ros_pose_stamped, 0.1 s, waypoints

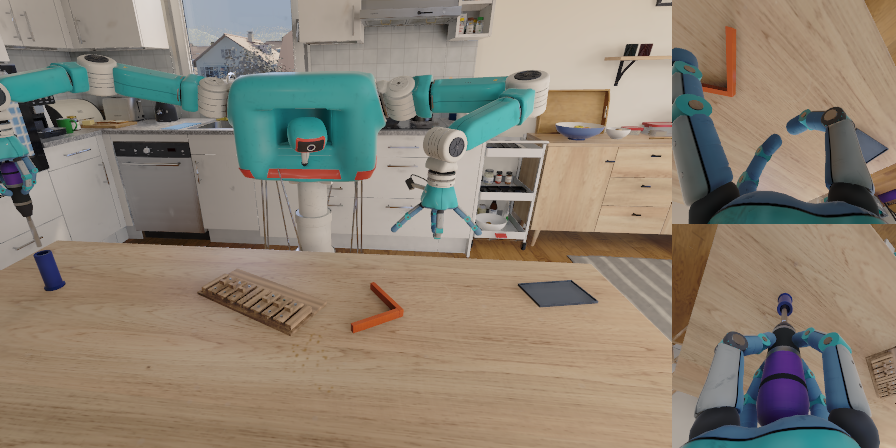R 407 -642 277, 0 -1 -100, 18 98 -1, 29, tips 0 -21 123, 21 0 122, 0 21 122, -20 0 122. L 343 361 165, 0 0 -100, -100 0 0, 12, tips 0 13 111, 96 0 109, 0 -13 111, -96 0 108. Base. Camera 1140 234 535, -91 -12 -40, -13 99 -2
right_pose: {position: {x: 0.4070, y: -0.6419, z: 0.2771}, orientation: {x: 0.088, y: 0.996, z: -0.006, w: 0.003}}
right_gripper: {position: 0.0287}
right_thumb: {thumb_x: 0.0000, thumb_y: -0.0210, thumb_z: 0.1225}
right_index: {index_x: 0.0209, index_y: 0.0000, index_z: 0.1218}
right_middle: {middle_x: 0.0000, middle_y: 0.0211, middle_z: 0.1221}
right_ring: {ring_x: -0.0204, ring_y: 0.0000, ring_z: 0.1222}
left_pose: {position: {x: 0.3431, y: 0.3607, z: 0.1652}, orientation: {x: 0.707, y: -0.707, z: 0.001, w: 0.002}}
left_gripper: {position: 0.0124}
left_thumb: {thumb_x: 0.0000, thumb_y: 0.0129, thumb_z: 0.1110}
left_index: {index_x: 0.0959, index_y: 0.0000, index_z: 0.1085}
left_middle: {middle_x: 0.0000, middle_y: -0.0129, middle_z: 0.1114}
left_ring: {ring_x: -0.0961, ring_y: 0.0000, ring_z: 0.1083}
base: {forward: 0.0000, left: 0.0000, turn_left: 0.000}

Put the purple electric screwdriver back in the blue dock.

right_pose: {position: {x: 0.4069, y: -0.6422, z: 0.2445}, orientation: {x: 0.084, y: 0.996, z: -0.009, w: -0.002}}
right_gripper: {position: 0.0141}
right_thumb: {thumb_x: -0.0010, thumb_y: 0.0010, thumb_z: 0.1105}
right_index: {index_x: -0.0032, index_y: 0.0060, index_z: 0.1088}
right_middle: {middle_x: -0.0070, middle_y: -0.0108, middle_z: 0.1020}
right_ring: {ring_x: 0.0113, ring_y: 0.0060, ring_z: 0.1017}
left_pose: {position: {x: 0.3436, y: 0.3610, z: 0.1657}, orientation: {x: 0.707, y: -0.707, z: 0.001, w: 0.002}}
left_gripper: {position: 0.0122}
left_thumb: {thumb_x: 0.0000, thumb_y: 0.0128, thumb_z: 0.1114}
left_middle: {middle_x: 0.0000, middle_y: -0.0130, middle_z: 0.1113}
left_ring: {ring_x: -0.0957, ring_y: 0.0000, ring_z: 0.1090}
base: {forward: 0.0001, left: 0.0000, turn_left: -0.001}
